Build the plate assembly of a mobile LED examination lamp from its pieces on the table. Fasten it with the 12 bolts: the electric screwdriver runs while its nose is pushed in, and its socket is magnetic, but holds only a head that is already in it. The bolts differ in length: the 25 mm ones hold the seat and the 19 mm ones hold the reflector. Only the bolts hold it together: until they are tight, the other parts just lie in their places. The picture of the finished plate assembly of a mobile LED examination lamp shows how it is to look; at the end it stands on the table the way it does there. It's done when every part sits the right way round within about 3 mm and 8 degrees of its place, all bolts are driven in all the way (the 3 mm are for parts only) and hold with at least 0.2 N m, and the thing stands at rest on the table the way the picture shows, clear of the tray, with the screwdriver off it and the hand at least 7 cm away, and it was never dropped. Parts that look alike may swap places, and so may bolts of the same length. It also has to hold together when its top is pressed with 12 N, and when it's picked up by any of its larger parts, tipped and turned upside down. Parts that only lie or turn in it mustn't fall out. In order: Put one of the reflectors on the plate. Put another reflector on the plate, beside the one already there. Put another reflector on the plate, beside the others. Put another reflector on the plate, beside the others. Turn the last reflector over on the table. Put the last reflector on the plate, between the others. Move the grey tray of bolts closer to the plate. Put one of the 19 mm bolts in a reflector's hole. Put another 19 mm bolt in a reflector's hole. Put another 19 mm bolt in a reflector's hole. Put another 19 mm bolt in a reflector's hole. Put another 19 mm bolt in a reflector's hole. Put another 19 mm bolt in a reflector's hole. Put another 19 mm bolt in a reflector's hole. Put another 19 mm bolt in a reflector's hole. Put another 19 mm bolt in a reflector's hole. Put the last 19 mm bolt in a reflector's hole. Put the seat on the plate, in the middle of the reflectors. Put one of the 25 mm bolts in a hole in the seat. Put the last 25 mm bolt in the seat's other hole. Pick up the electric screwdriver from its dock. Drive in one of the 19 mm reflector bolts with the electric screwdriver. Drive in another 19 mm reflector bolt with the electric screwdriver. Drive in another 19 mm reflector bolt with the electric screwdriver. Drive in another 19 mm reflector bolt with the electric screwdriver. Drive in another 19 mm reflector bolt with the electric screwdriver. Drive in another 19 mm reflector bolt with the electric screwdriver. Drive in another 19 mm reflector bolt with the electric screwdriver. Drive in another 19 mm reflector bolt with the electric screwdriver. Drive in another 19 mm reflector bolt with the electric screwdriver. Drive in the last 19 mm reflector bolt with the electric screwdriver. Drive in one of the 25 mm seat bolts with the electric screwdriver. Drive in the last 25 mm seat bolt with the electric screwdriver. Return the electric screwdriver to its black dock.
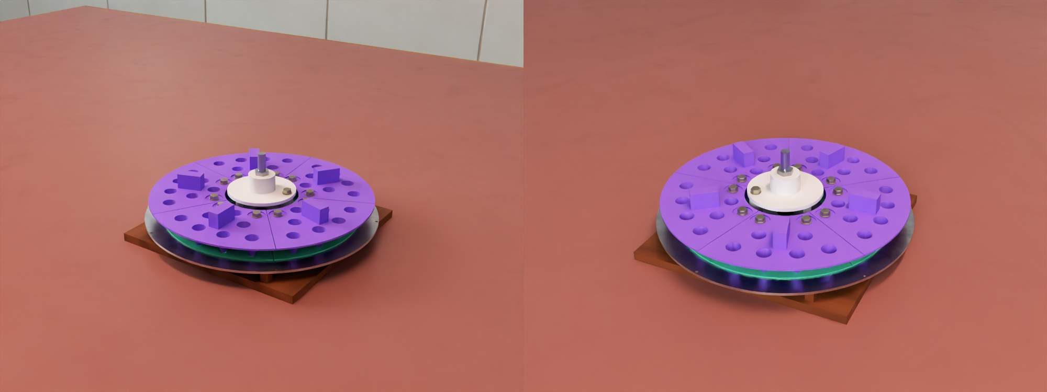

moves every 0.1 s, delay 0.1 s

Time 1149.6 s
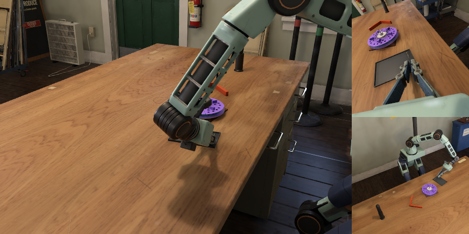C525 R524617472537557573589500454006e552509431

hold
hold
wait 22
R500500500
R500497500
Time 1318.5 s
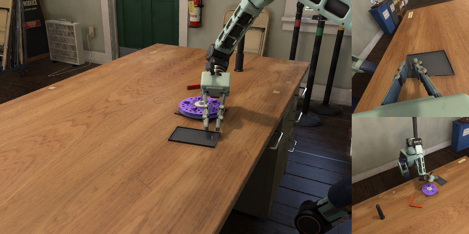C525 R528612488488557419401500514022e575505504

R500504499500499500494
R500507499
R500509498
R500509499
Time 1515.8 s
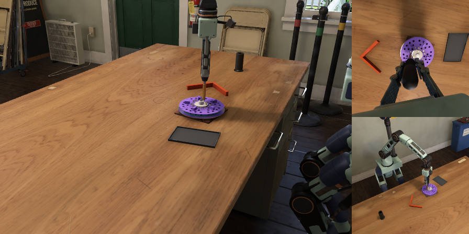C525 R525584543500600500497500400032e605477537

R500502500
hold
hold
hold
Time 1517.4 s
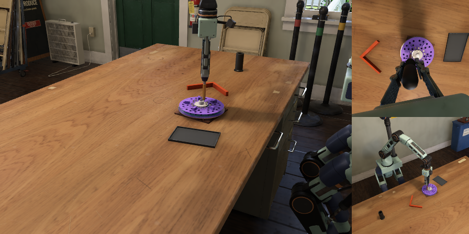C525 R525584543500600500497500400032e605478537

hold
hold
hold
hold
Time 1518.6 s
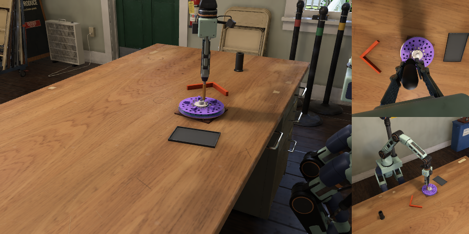C525 R525584543500600500497500400032e605478537

hold
hold
hold
hold
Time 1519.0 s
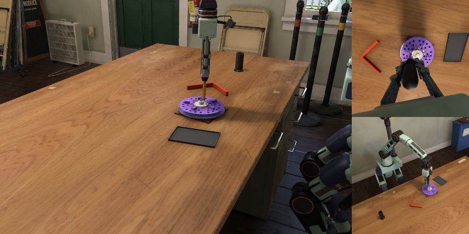C525 R525584543500600500497500400032e605478537

hold
hold
hold
hold
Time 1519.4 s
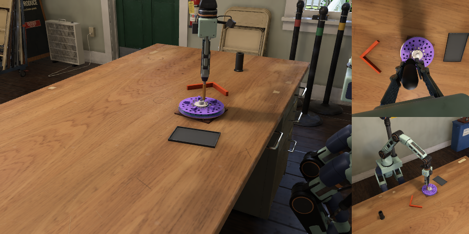C525 R525584543500600500497500400032e605478537

hold
hold
hold
hold
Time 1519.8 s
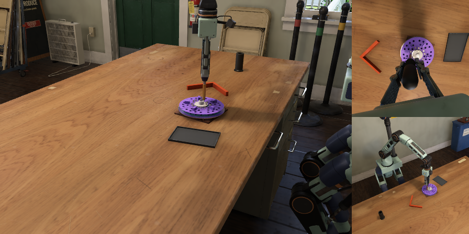C525 R525584543500600500497500400032e605478537

hold
hold
hold
hold
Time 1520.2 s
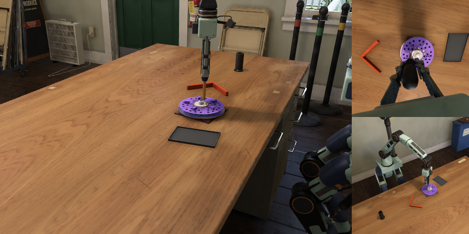C525 R525584543500600500497500400032e605478537

hold
hold
hold
hold
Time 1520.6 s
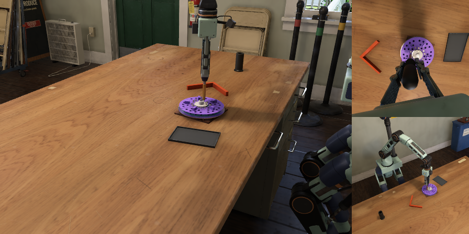C525 R525584543500600500497500400032e605478537

hold
hold
hold
hold
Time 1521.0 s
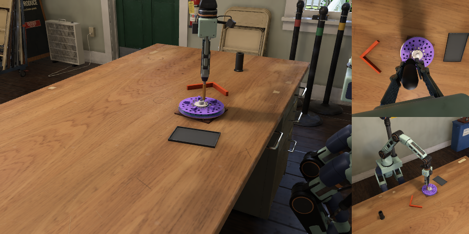C525 R525584543500600500497500400032e605478537

hold
hold
hold
hold
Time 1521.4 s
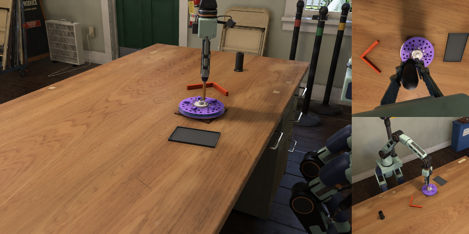C525 R525584543500600500497500400032e605478537

hold
hold
hold
hold
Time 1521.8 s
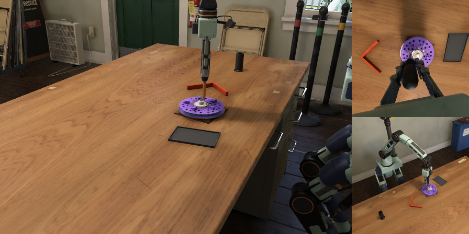C525 R525584543500600500497500400032e605478537

hold
hold
hold
hold
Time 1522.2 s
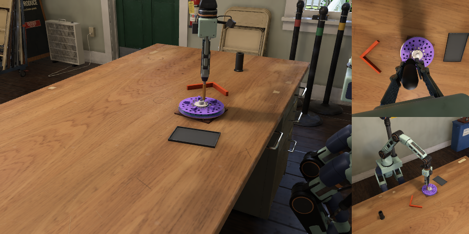C525 R525584543500600500497500400032e605478537

hold
hold
hold
hold
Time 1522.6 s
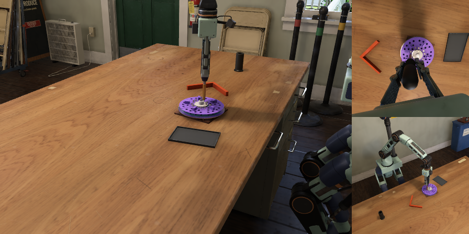C525 R525584543500600500497500400032e605478537

hold
hold
hold
hold
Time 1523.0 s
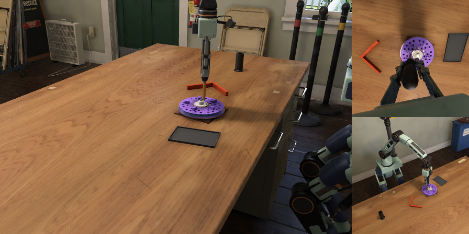C525 R525584543500600500497500400032e605478537

hold
hold
hold
hold
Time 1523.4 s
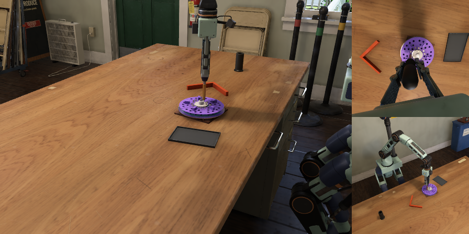C525 R525584543500600500497500400032e605478537

hold
hold
hold
hold
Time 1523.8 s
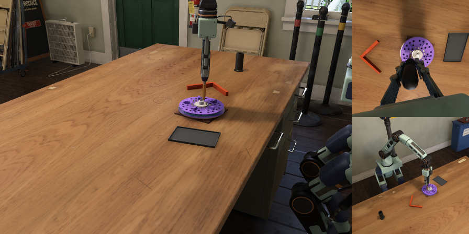C525 R525584543500600500497500400032e605478537

hold
hold
hold
hold
hold
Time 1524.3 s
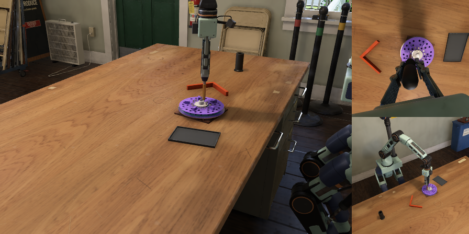C525 R525584543500600500497500400032e605478537

hold
R500503500
R499504499
R499505500
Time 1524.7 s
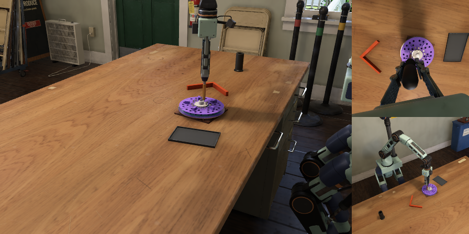C525 R525585543500600500497500400032e604478537

hold
R501505501
R501506500
R501506500
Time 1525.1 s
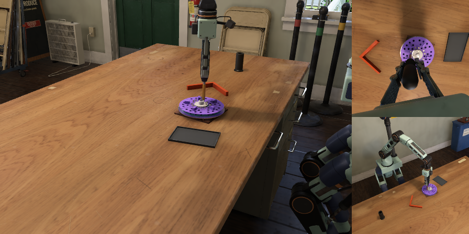C525 R525585543500600501497501400032e604478537

R501506499
hold
hold
hold
